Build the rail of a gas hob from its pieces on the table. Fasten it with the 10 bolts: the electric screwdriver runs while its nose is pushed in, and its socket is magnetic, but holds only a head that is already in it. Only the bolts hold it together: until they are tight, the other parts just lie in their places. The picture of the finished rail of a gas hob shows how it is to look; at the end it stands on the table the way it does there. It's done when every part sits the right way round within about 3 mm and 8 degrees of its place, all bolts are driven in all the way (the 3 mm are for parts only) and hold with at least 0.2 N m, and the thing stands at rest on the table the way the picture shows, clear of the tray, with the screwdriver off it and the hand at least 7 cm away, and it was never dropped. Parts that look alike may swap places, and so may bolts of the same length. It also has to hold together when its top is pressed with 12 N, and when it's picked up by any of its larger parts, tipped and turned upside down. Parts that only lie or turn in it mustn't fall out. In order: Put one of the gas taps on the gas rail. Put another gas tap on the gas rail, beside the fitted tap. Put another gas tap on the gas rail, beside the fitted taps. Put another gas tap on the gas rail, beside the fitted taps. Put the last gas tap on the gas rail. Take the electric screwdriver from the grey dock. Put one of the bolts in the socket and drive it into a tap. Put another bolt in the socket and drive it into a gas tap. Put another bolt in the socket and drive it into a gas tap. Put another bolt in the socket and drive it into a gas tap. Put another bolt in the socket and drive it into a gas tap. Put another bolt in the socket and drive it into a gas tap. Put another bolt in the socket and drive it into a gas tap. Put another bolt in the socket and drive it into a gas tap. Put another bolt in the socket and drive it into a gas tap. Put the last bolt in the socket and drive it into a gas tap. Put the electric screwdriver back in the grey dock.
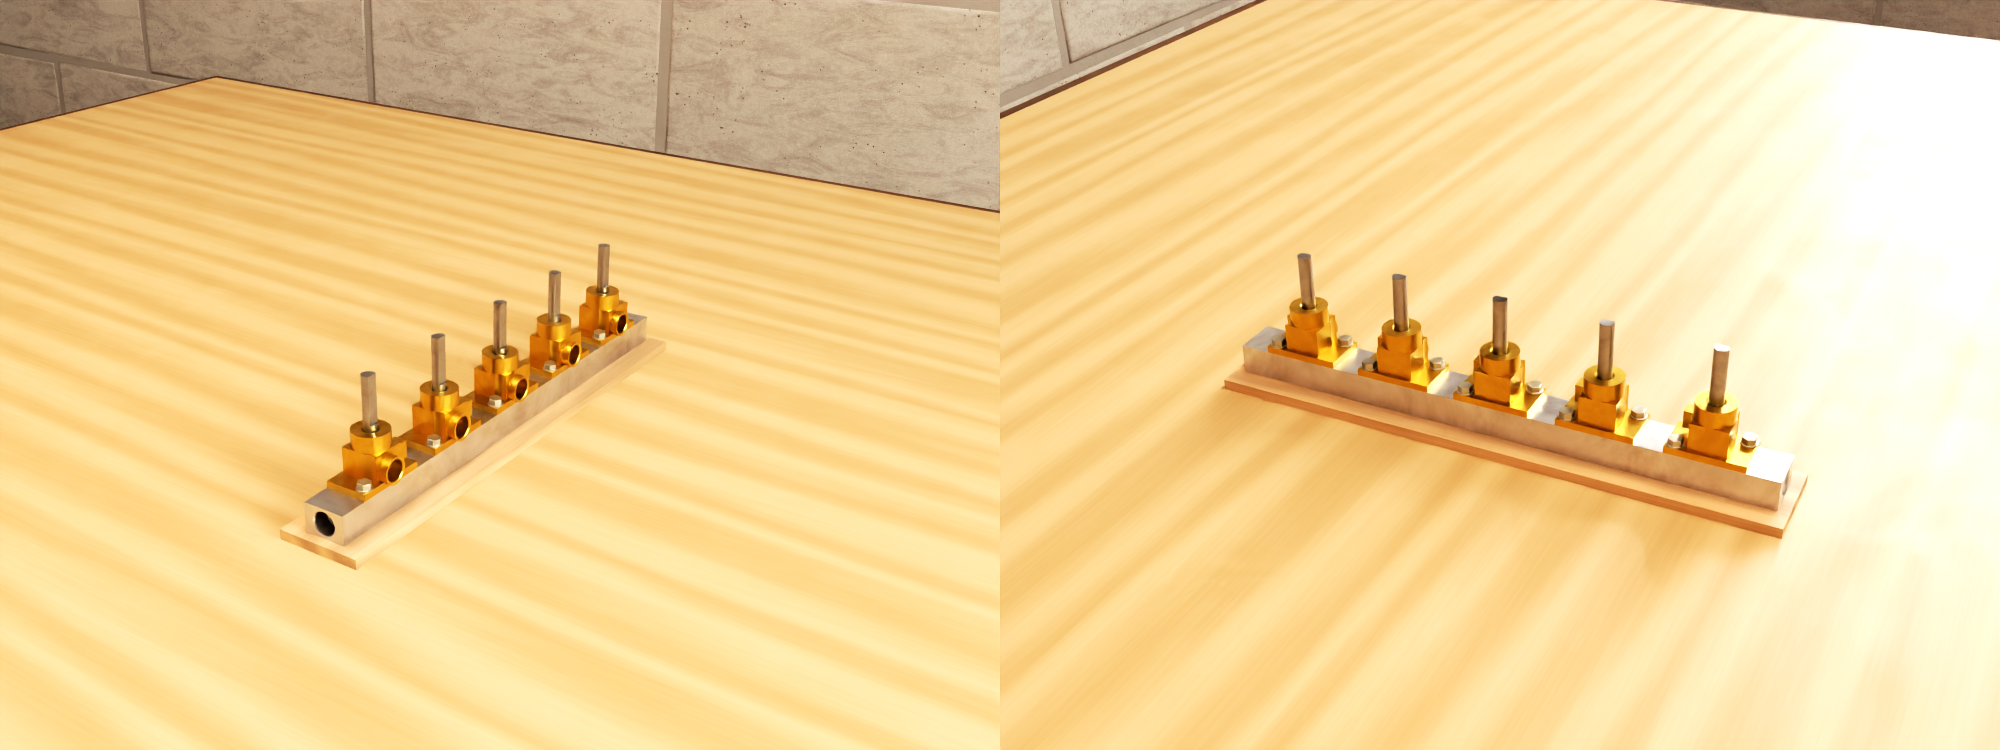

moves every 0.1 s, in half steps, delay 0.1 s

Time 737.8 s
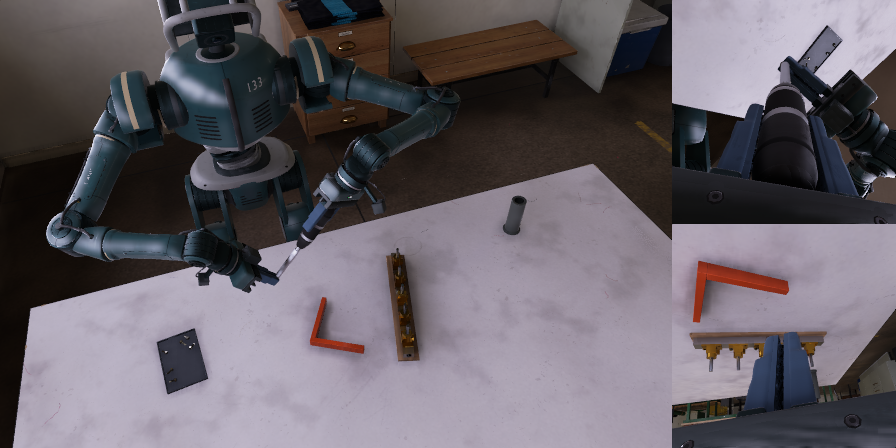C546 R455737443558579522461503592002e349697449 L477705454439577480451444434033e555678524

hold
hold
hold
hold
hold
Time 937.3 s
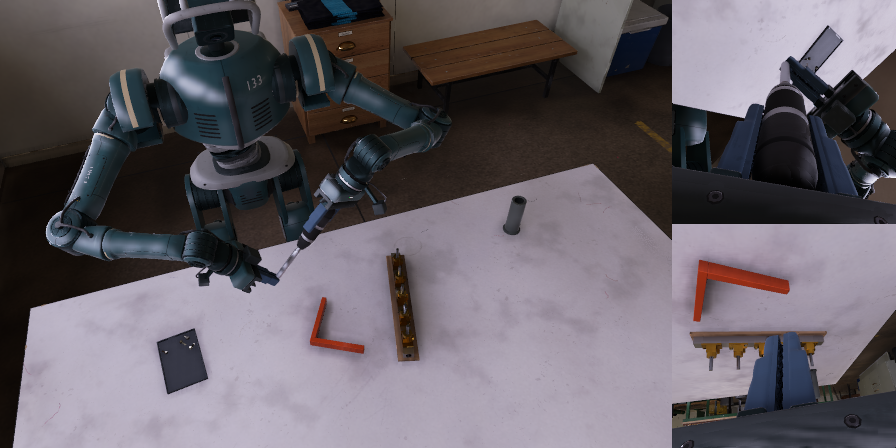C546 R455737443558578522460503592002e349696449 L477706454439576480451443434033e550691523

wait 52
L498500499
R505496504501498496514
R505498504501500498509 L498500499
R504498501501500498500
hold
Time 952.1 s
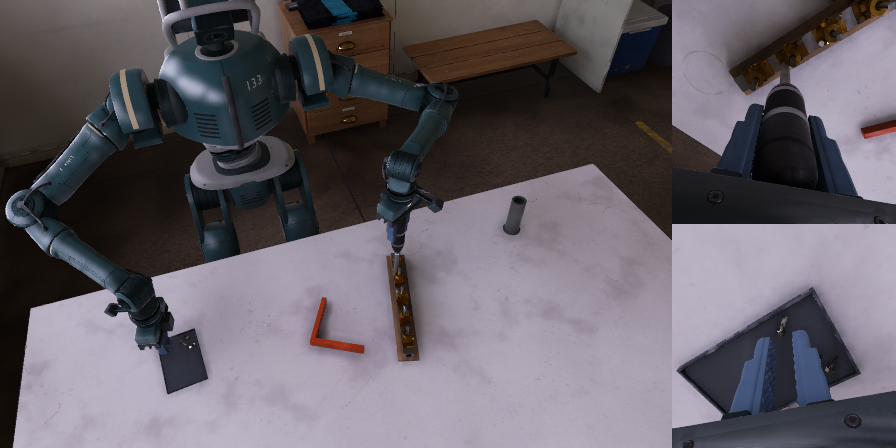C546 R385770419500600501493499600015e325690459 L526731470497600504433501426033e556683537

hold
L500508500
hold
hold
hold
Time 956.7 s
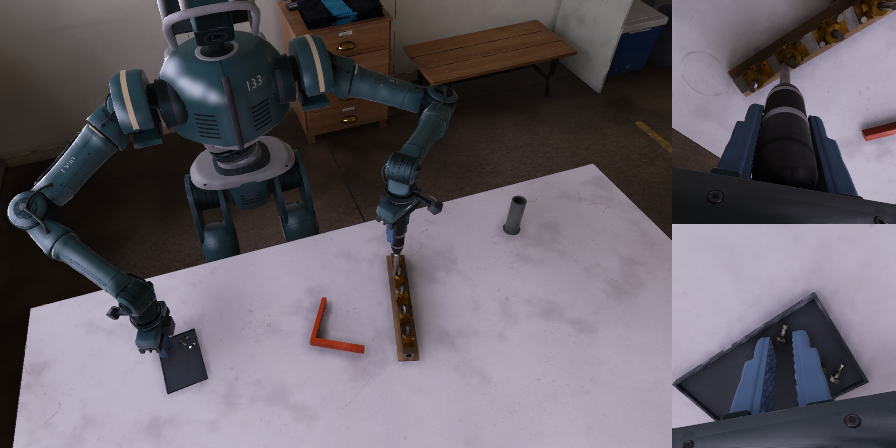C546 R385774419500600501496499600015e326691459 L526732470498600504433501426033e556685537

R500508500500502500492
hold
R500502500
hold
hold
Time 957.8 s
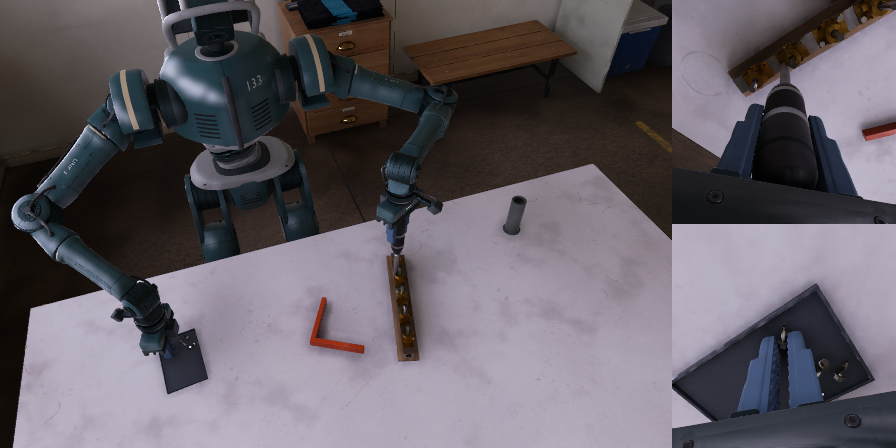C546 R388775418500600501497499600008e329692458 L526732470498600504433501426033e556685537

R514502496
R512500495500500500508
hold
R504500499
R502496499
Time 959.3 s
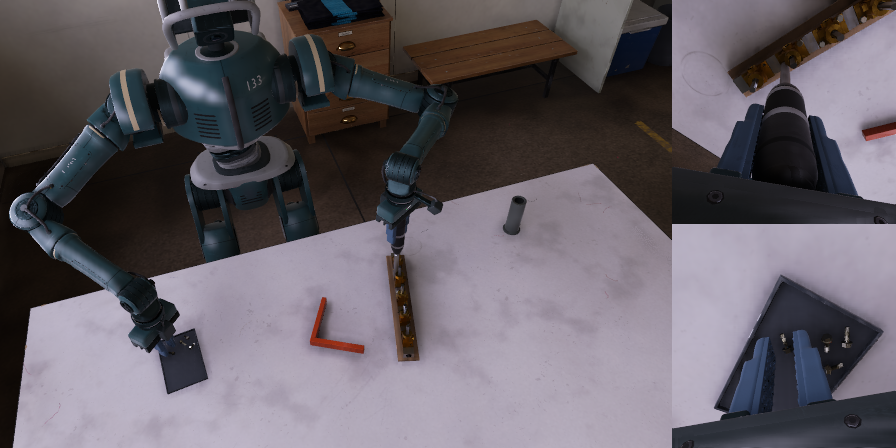C546 R386772419501600501544499590016e326692459 L526732470498600504433501426033e556685537

hold
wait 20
R500500500499500502496
R500502500499496502500
R500506500500490500500
R498512499500486500500
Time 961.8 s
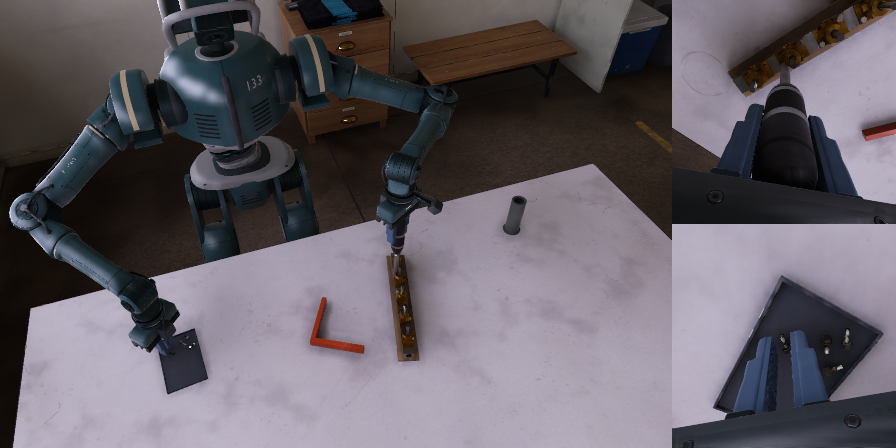C546 R386772419500600501541499591012e327692459 L526732470498600504433501426033e556685537

R496516501500482500500
R498516501500484500500
R498514501500490500500
R500510500
R502506501500498500500
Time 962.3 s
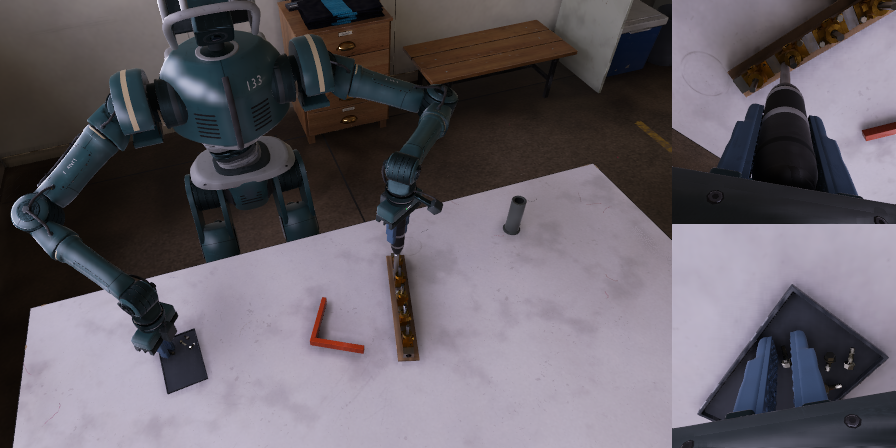C546 R385776419500600501530499595012e327693460 L526732470498600504433501426033e556685537

R502504501
hold
R502504501500500500488
hold
hold
hold
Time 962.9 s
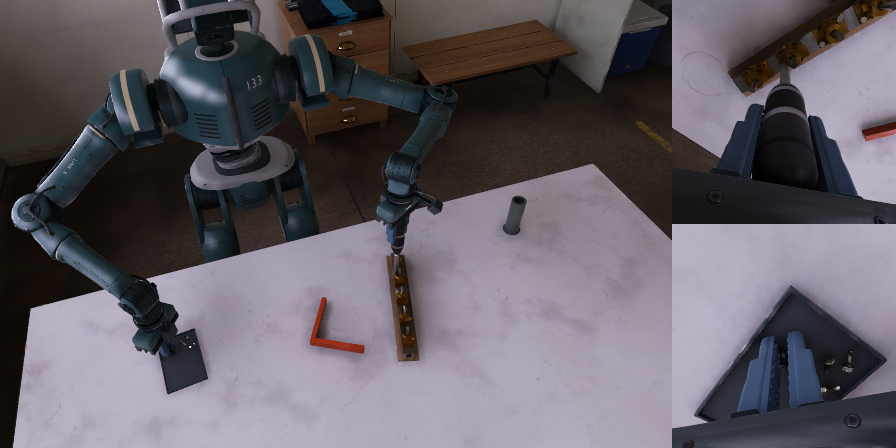C546 R385776419500600501530499595003e327693459 L526732470498600503433501426033e556685537

hold
R499504498
hold
hold
hold
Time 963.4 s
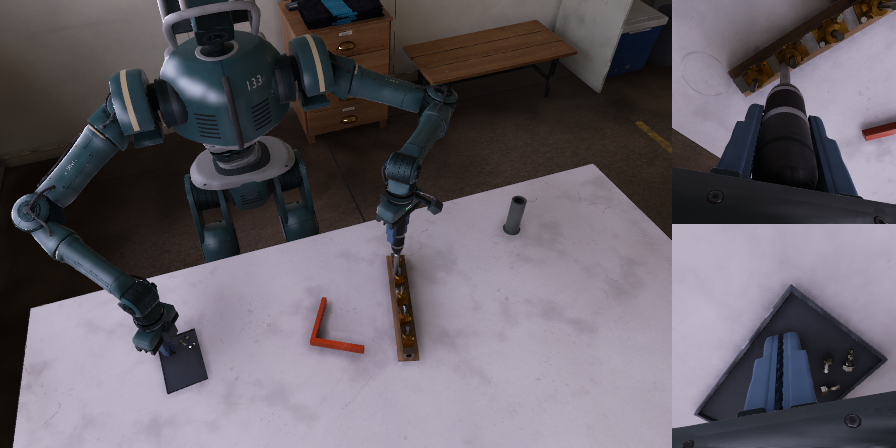C546 R385776419500600501530499595002e327693459 L526732470498600503433501426033e556685537

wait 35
R501498498 L500502500
R501490498 L502492501
R506476502501498498500 L502474501
R515464507503496497500 L502456501
R531456514503490490500 L498434499
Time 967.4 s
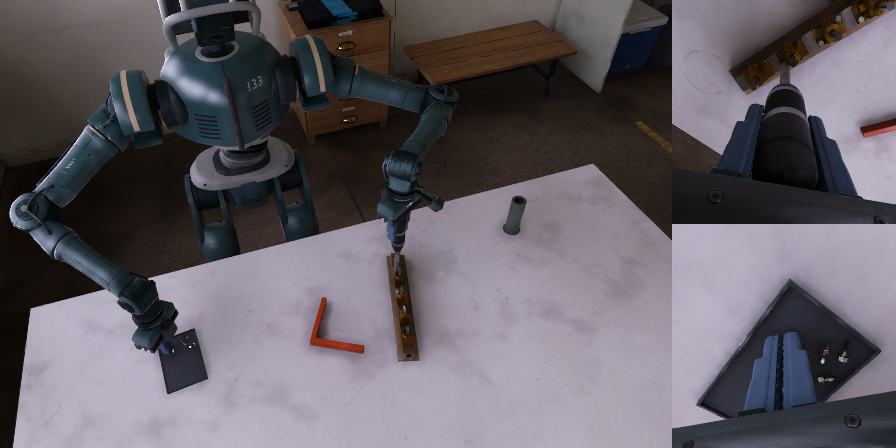C546 R387771420502600501528498596002e326691459 L527727470497600504433501426033e557683537

R550456521505482485500 L492428498499500502500
R570458525506476479500 L474436490495500509500
R584458527506472475500e517496486 L451450481493500517500
R589462525504470472500 L428464474490500526500
R591468523505470470500 L410470467485500535500
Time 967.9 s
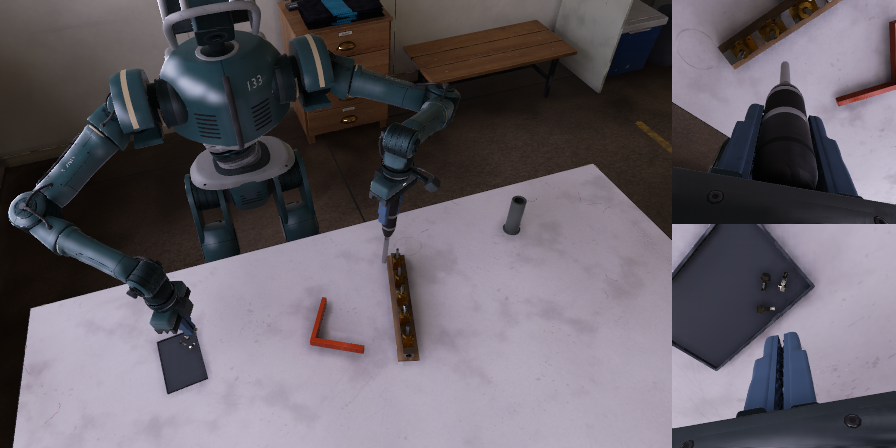C546 R407759426521598508504491599002e329690457 L516712466485599498433489426033e556681531

R591466525503472470500 L400476464484500539500
R592458528501472469500 L398478465483502541500
R591458530499472468500 L397480467483502541500
R590464533497472468500 L401480468484500539500
R588466533497474468500 L412486472486500533500
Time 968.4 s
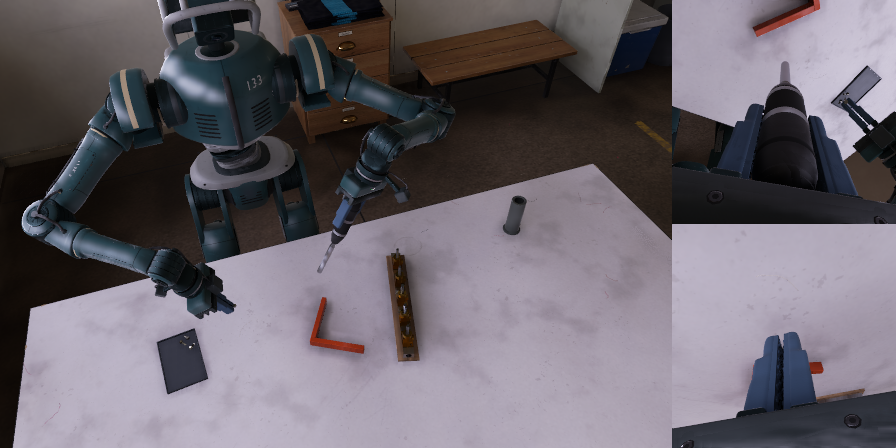C546 R432748434544588517475494597002e337694453 L489706457450585485443455431033e552689525

R584468532497476470500 L429494479488500526500
R572474526495482475500 L454500486493500517500
R557484519495488482500 L475502494495500509500
R538494513499492489500 L489502497
R520502508499496496500
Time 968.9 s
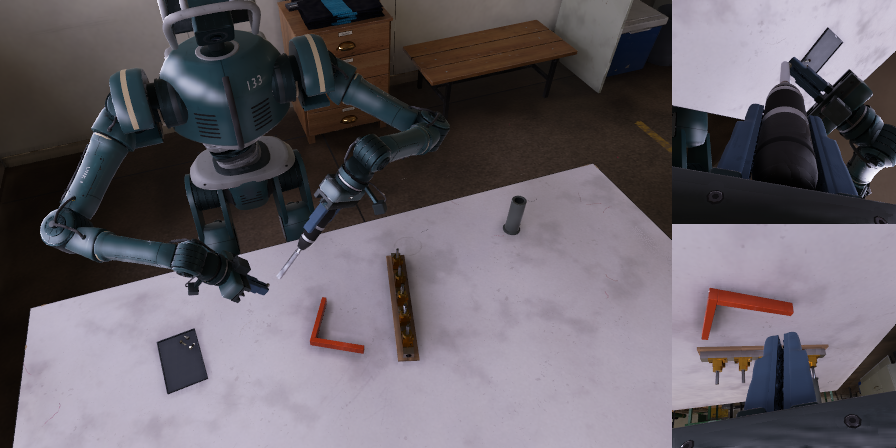C546 R450743441558578523459503591002e345698451 L477706453439577480450443434033e549694522

R509502505
hold
L501498502499500502500
hold
L500498500
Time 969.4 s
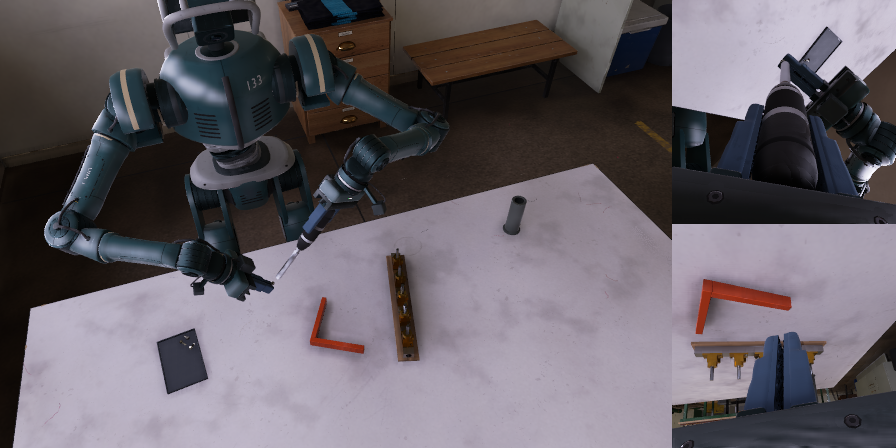C546 R451743441558578523459504591002e346699451 L477706453439576480451443434033e549694523

hold
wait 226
R504496499
R508490500
R510484501
R512482502
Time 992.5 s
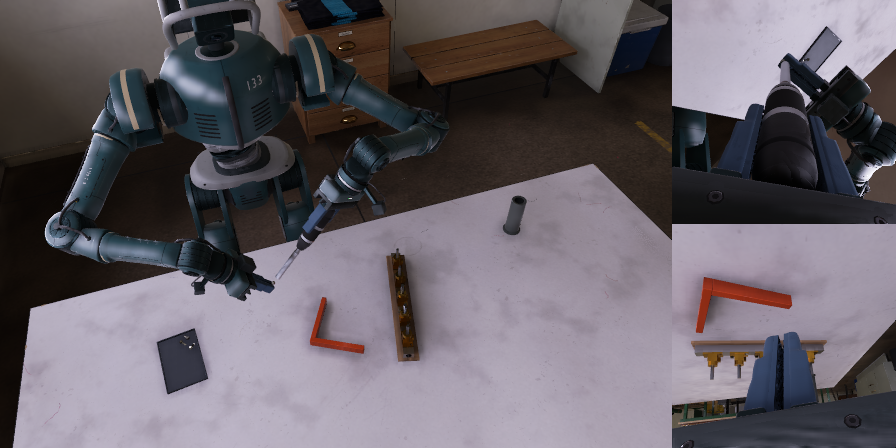C546 R452741441558578523459504591002e347698451 L477706453439576480451443434033e549694522

R510484503
R508486502
R508490502
R510490503502500499500
R510490503
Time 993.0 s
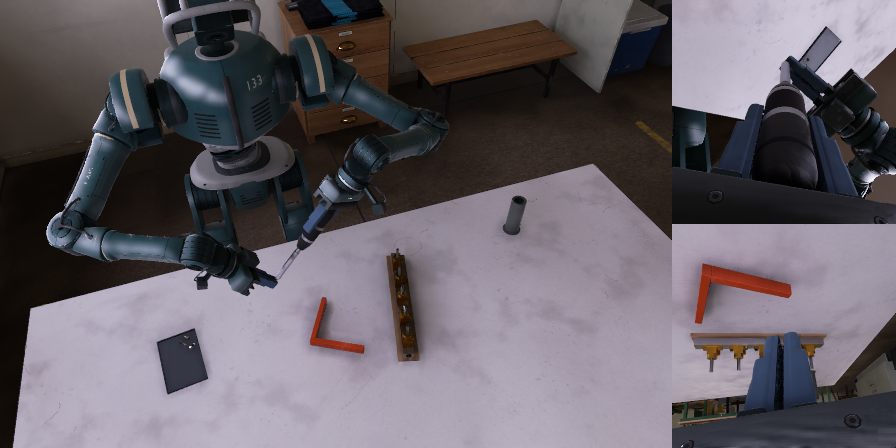C546 R454738442558579523459503591002e349697449 L477705453439577480451443434033e549693522

R511488503
R511488503
R510488503
hold
hold
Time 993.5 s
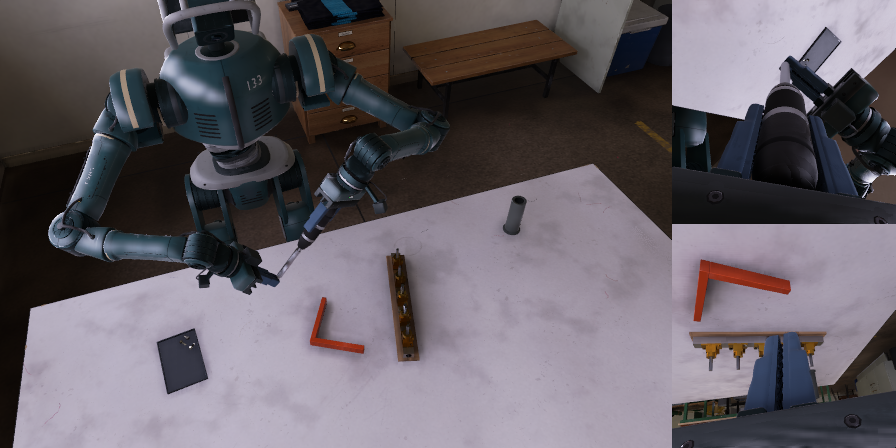C546 R455737442557579523459503591002e350697449 L478705453439577480451443434033e549693522

hold
hold
hold
hold
hold
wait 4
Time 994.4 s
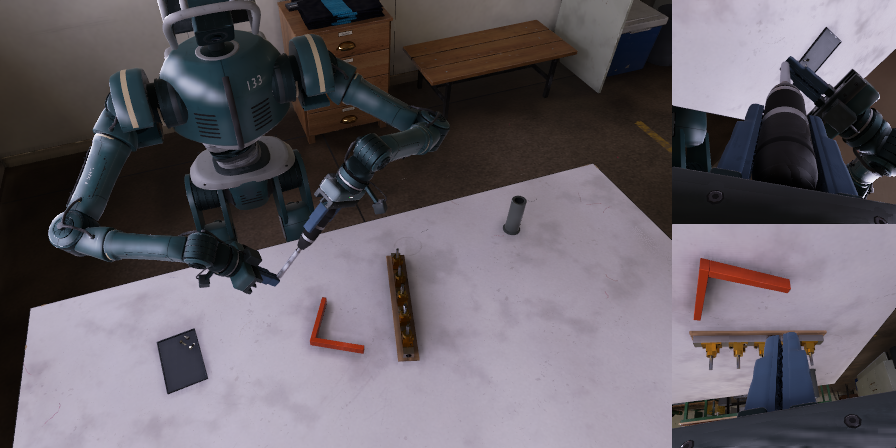C546 R455737442558578523459503591002e350697449 L478705453439577479451443434033e549693522

hold
hold
hold
hold
hold
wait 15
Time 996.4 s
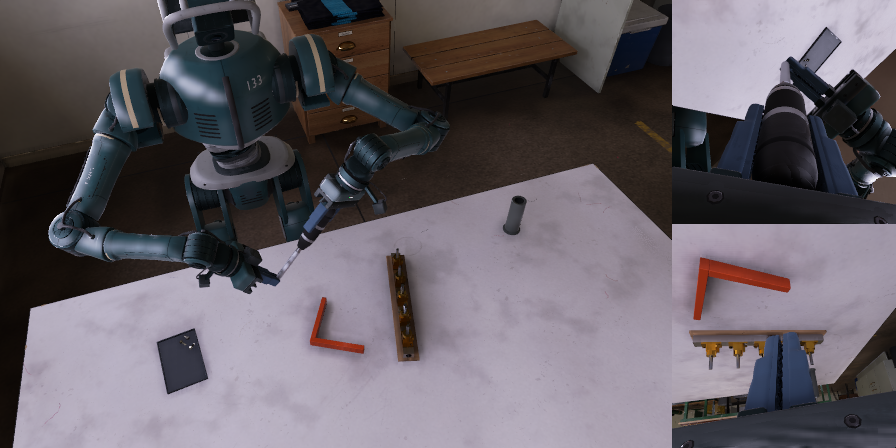C546 R455737442558578523459503591002e350697449 L478705453439577479451443434033e549693522

hold
hold
hold
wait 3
R506494502499500498500
hold
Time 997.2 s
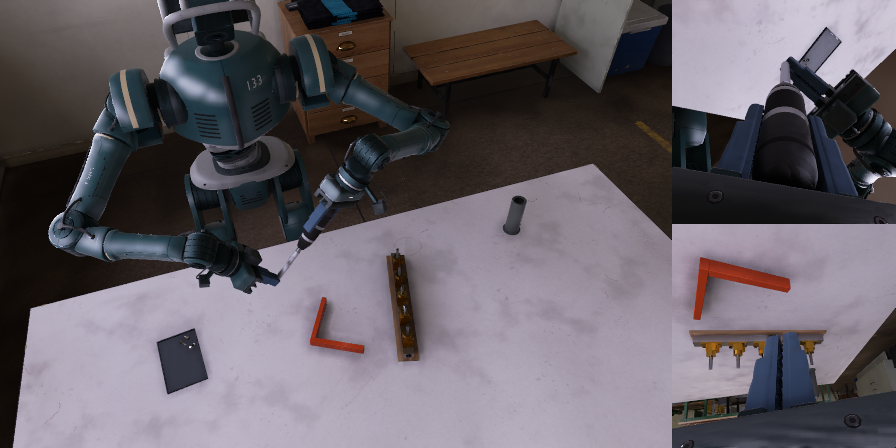C546 R456737442558578523459503591002e350697449 L478705453439577479451443434033e549693522

hold
hold
hold
hold
hold
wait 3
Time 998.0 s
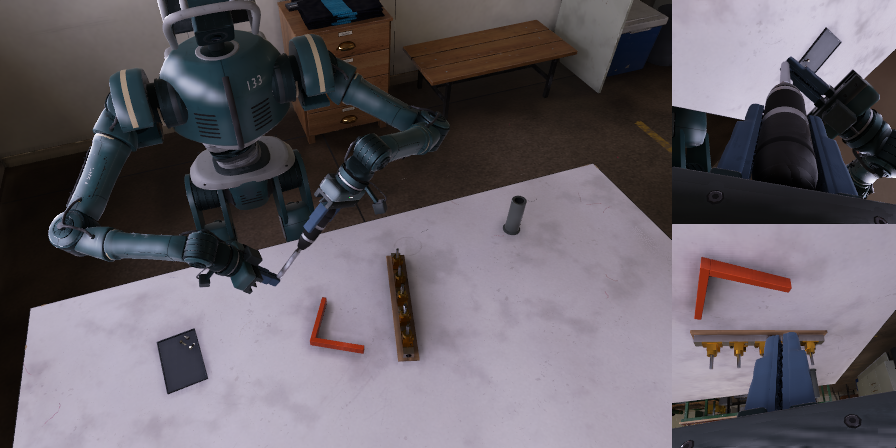C546 R456737442558578523460503591002e350697449 L478705453439577479451443434033e549693522

hold
hold
hold
hold
hold
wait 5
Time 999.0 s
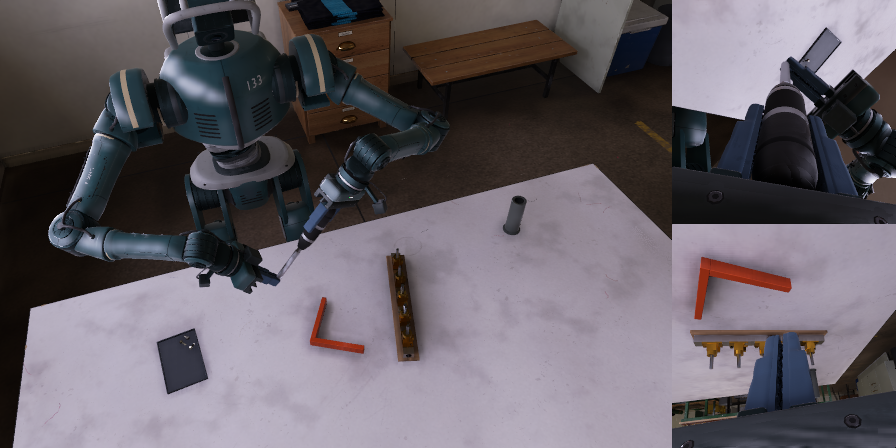C546 R456737442558578523460503591002e350697449 L478705453439577479451443434033e549693522

hold
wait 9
L498500499
R505496504501500498515 L500498500
R505496504501500498509
hold
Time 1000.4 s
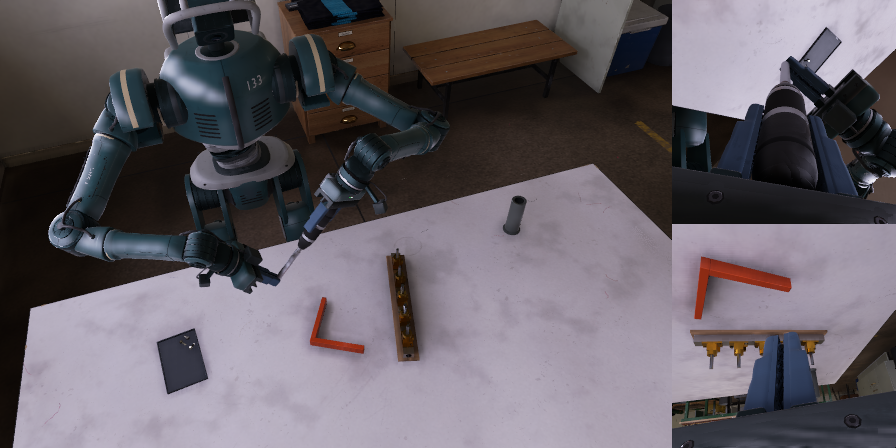C546 R456737442558578523460503591010e350697449 L478705453439577479451443434033e549693522

hold
R502496501
R498492499 L499498502
R490488497502502499500 L506496502502500501500
R480490492505510504500 L520494496503500497500
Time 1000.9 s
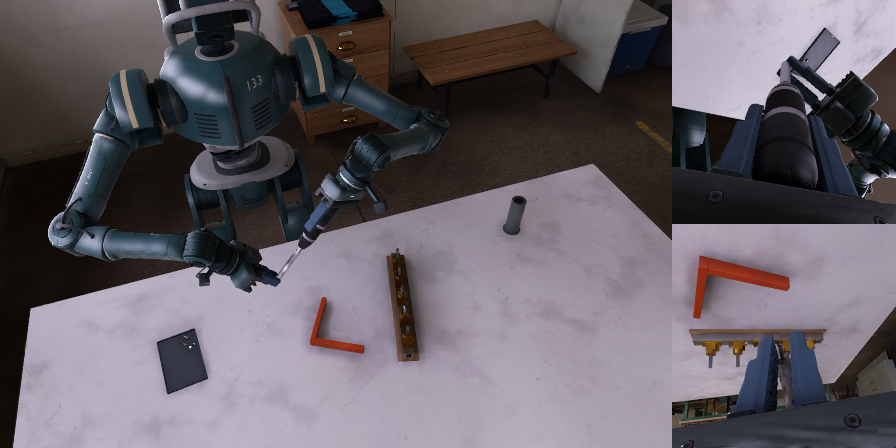C546 R455735442558578523460503592011e349697449 L479705453439577479451443434033e549693523

R466498488511520512504e477482499 L536490484505500491500
R457510485519536520500 L555494469507500483500
R449524483527550527497 L568502456509500478500
R445534481530560532500 L572506449509500476500
R442540478529564534500 L576508443510498474500
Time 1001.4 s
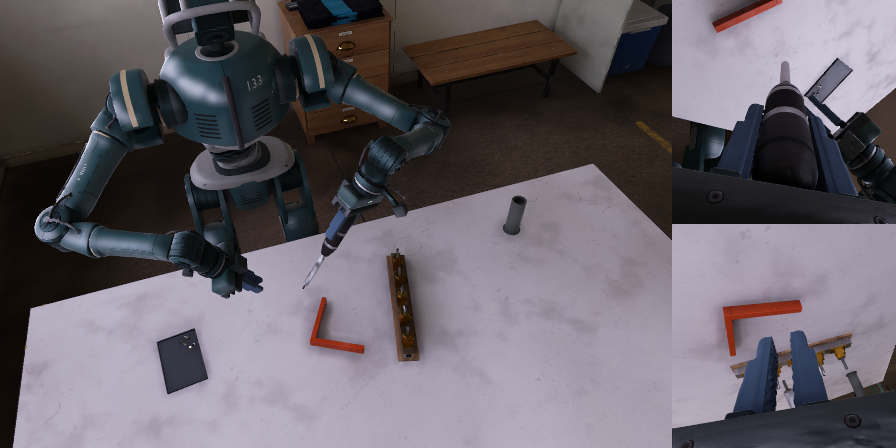C546 R443740438549585519499479598012e342693450 L494705444453587486442457430033e548687515

R445540475526566531500 L577510444511498472500
R444540473524570532500 L577512444511500470500
R444540477522572532500 L575512445509500471500
R444542479520572529500 L573510445509500471500
R439544480517574528500 L573508445511500472500
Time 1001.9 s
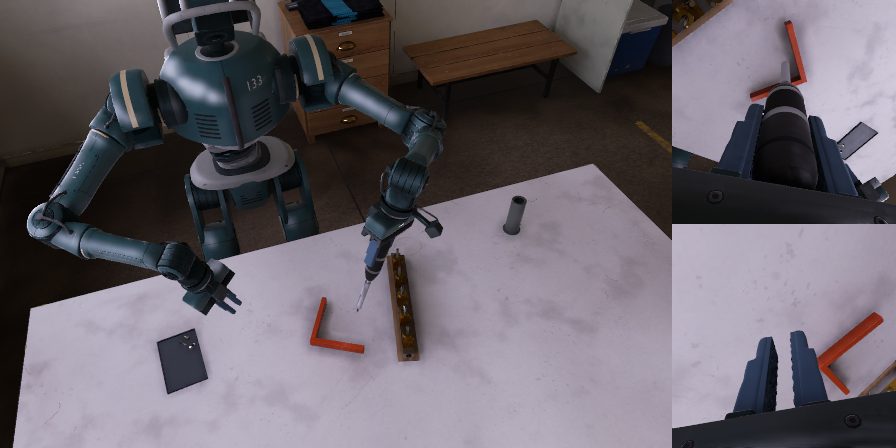C546 R426751431533594512565468569012e338693452 L515708429477597496434481427033e542679501

R439542480513574527500 L571510444511498472500
R440540478511574526500 L564516454508498475500
R440540476509576526500 L552522466504500480500
R438540477505576525500 L532534478502500486500
R437540479501574523500 L514544489502500492500
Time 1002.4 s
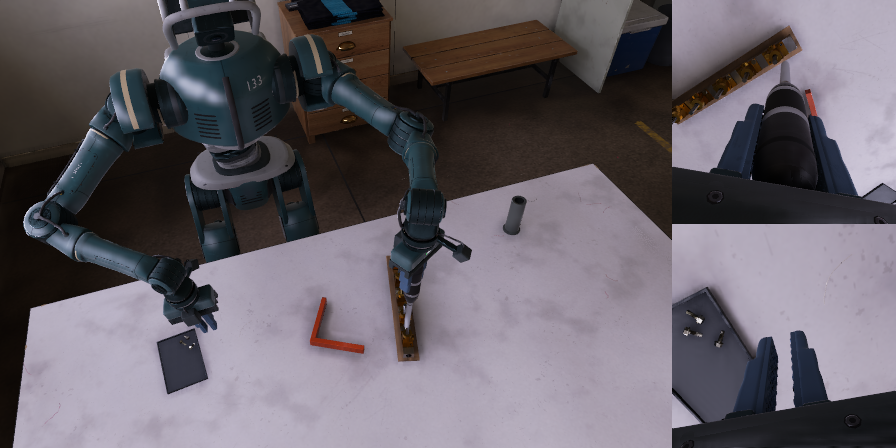C546 R409763425515599504599485505012e335694455 L530714418497600503433500425033e533673491

R443536481500570521500 L503546497
R453532484499560516500 L500542500
R466520488498542512500 L500528500
R479512494498526508500e501496498 L502516501
R491504495499512504500
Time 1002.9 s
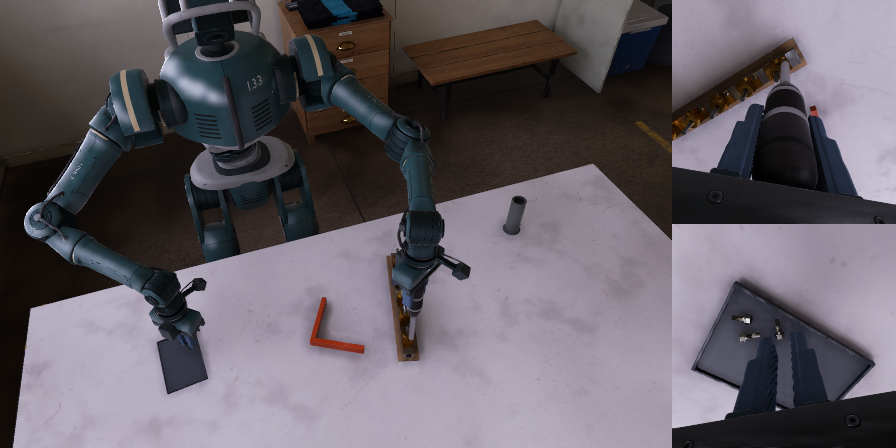C546 R398770422502600499591498458012e334696456 L531724418498600503433501426033e532677491

hold
R502500501
hold
hold
hold
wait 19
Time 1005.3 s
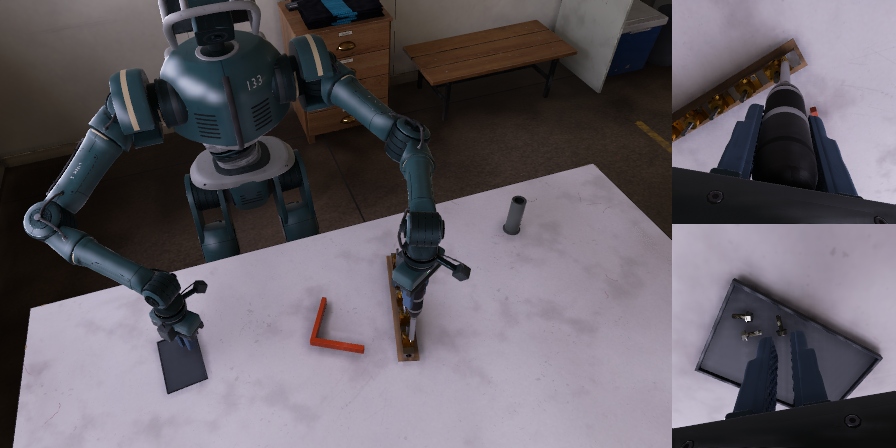C546 R397770421501600499590498457012e334696456 L531724418498600503433501426033e532677491

hold
hold
hold
hold
hold
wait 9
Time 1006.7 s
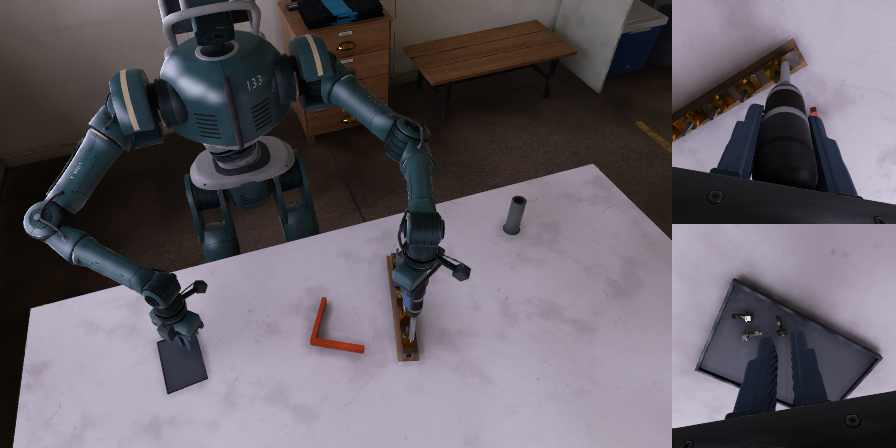C546 R398770421501600499590498457012e334696456 L531724418498600503433501426033e532677491

hold
hold
hold
hold
hold
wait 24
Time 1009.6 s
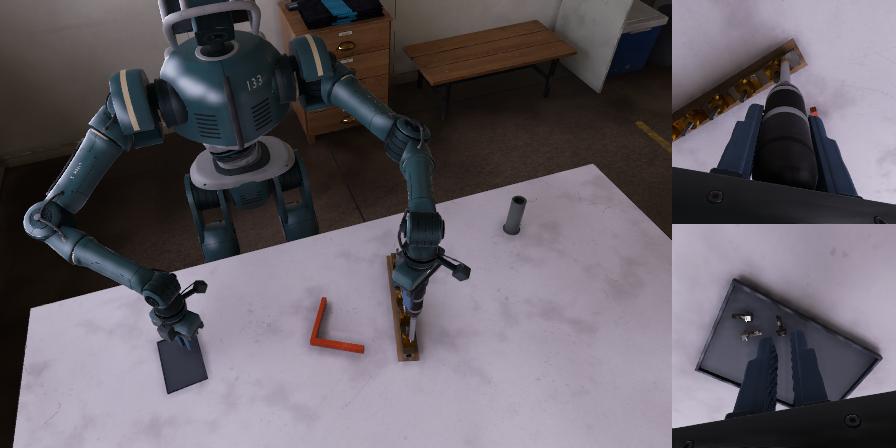C546 R398770421501600499590498457012e334696456 L531724418498600503433501426033e532677491

hold
hold
hold
hold
hold
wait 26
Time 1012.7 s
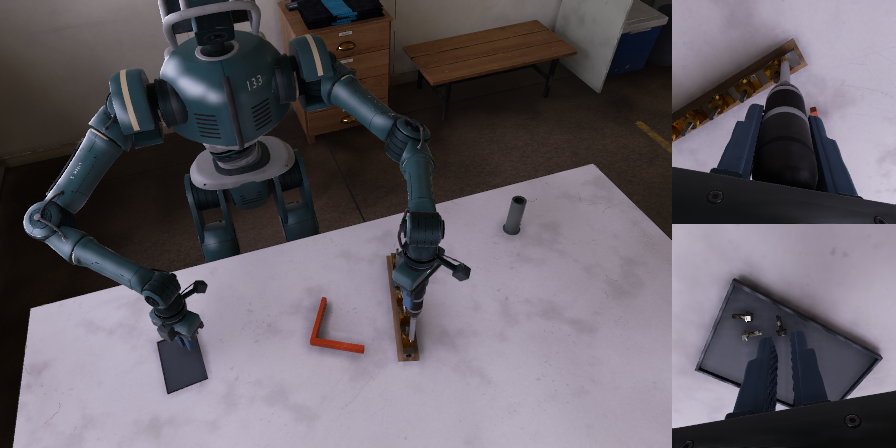C546 R398770421501600499590498457012e334696456 L531724418498600503433501426033e532677491

hold
hold
hold
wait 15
L499504502
L501510502
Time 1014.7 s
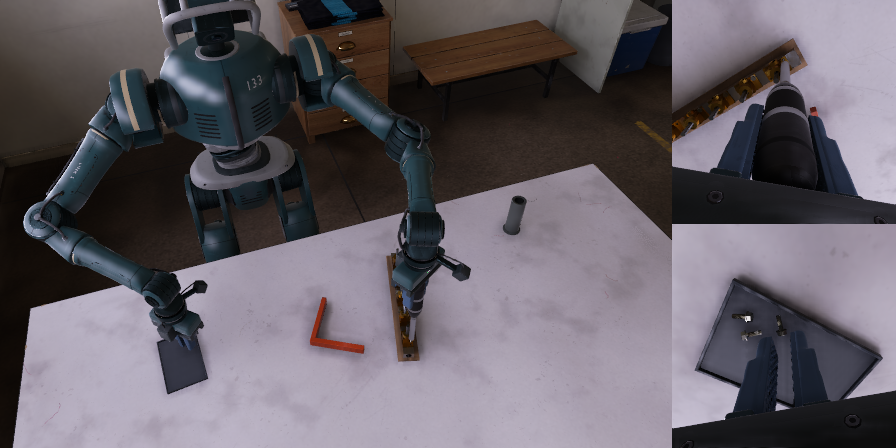C546 R397770421501600499590498457012e334696456 L531724418498600503433501426033e533677491

L503514503
L501512502
L500510500
L500508500
L500510500
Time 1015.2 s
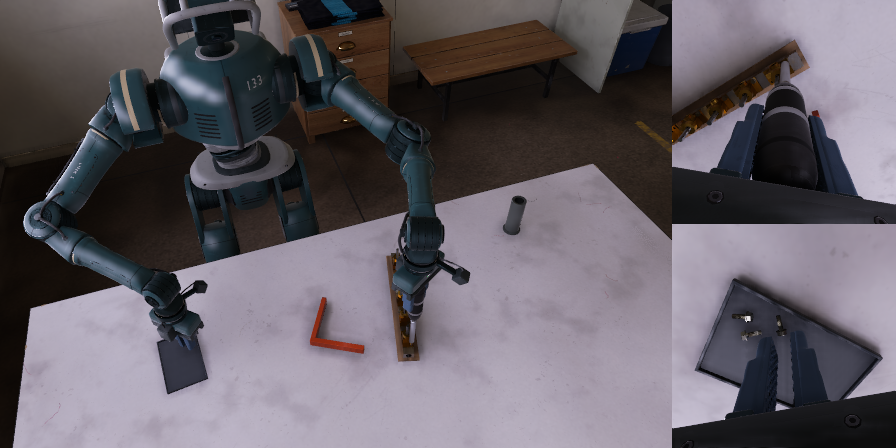C546 R398770421501600499590498457012e334696456 L531728418498600503433501426033e533678491

L500510500
L500510500
L500510500
L498510499
L498512499
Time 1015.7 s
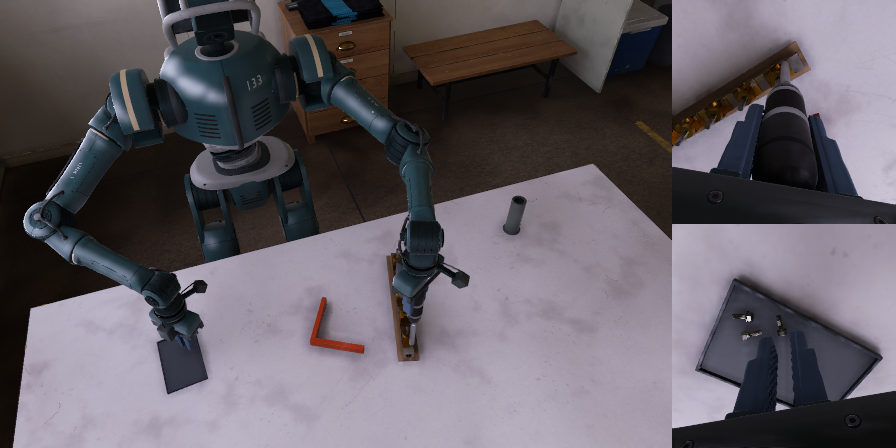C546 R397770421501600499590498457012e334695456 L531730418498600503433501426033e532680491

hold
L500510500
hold
L500512500
hold
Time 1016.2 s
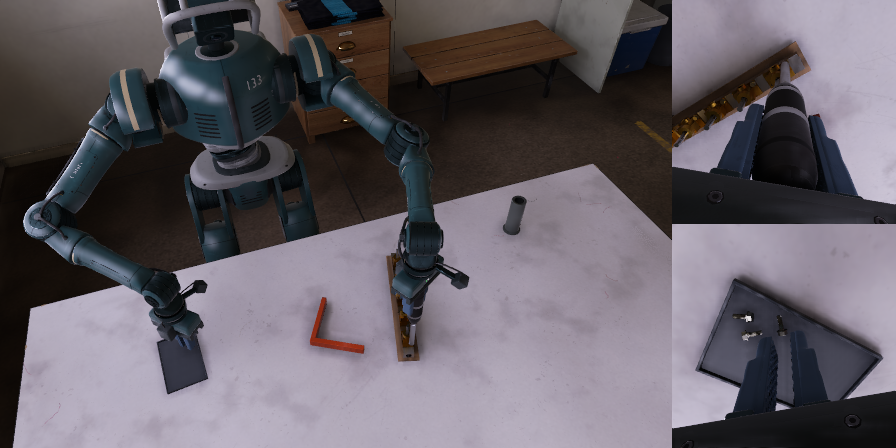C546 R397770421501600499590498457012e334696456 L531731418498600503433501426033e532680491

hold
hold
hold
hold
hold
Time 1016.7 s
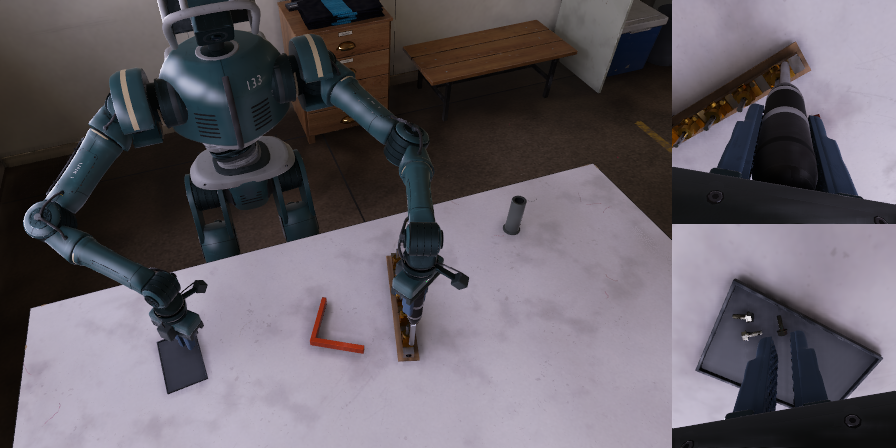C546 R397770421501600499590498457012e334696456 L531731418498600503433501426033e532680491

Le508484502
L500510500
L500510500
hold
L500512500
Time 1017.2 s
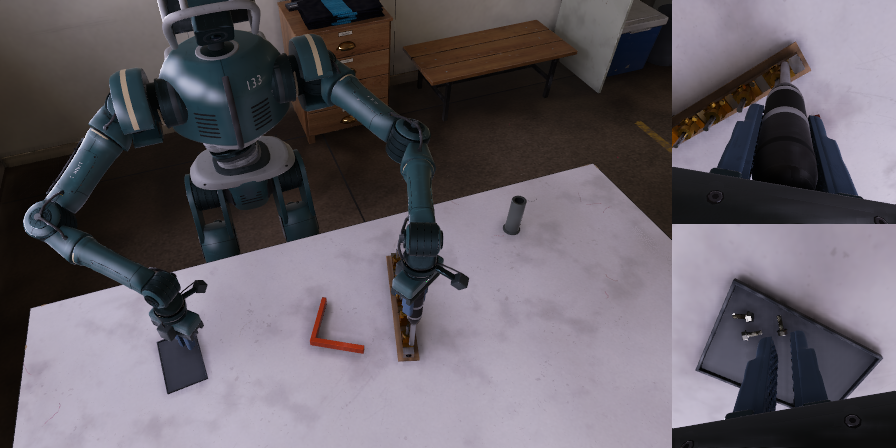C546 R397770421501600499590498457012e334695456 L531731418498600504433502426033e533677491

hold
hold
hold
L500512500
hold
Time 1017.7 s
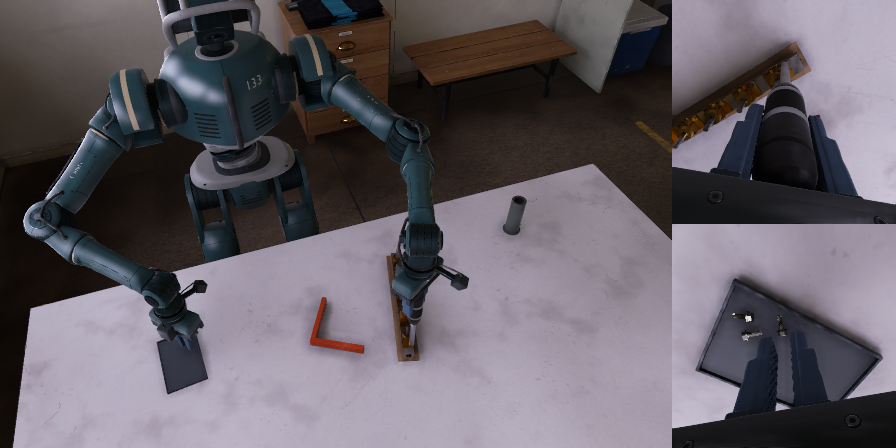C546 R397770421501600499590498457012e334695456 L531732418498600504433502426033e533678491

hold
hold
L500512500
hold
hold
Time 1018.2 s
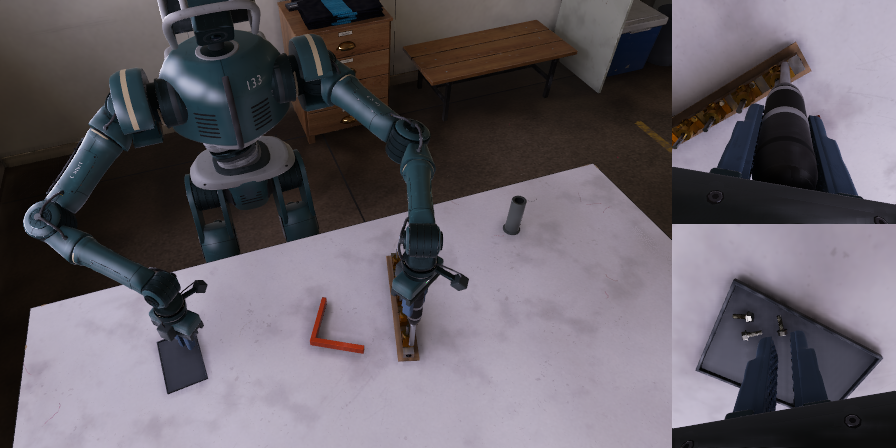C546 R397770421501600499590498457012e334695456 L531732418498600503433502426033e533678491

hold
L500512500
hold
hold
hold
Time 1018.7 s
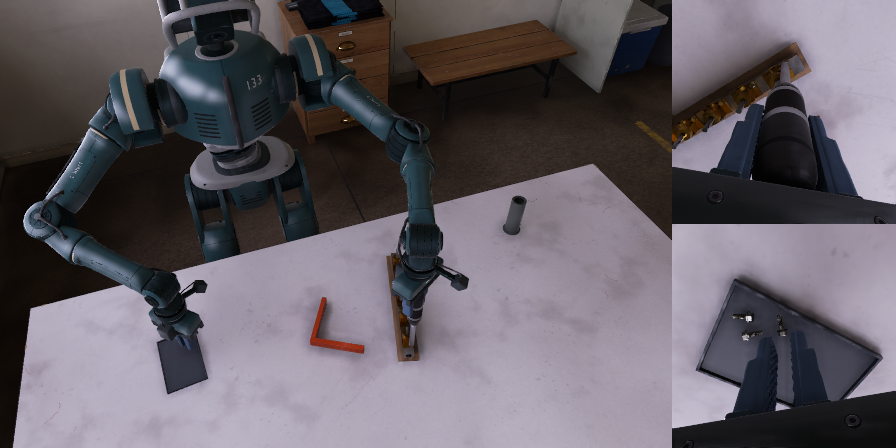C546 R397770421501600499590498457012e334695456 L531732418498600503433501425033e533678491

L500512500
hold
hold
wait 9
R500504500
R500508500
